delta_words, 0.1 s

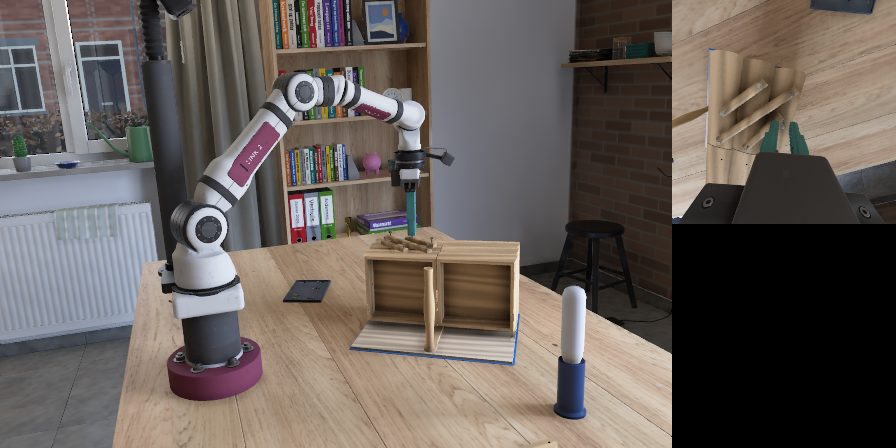R 149 329 1277, 0 100 0, 17 0 98, 15. Camera 523, -1 23 97, 100 6 0

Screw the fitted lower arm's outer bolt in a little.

R right 0 close 8
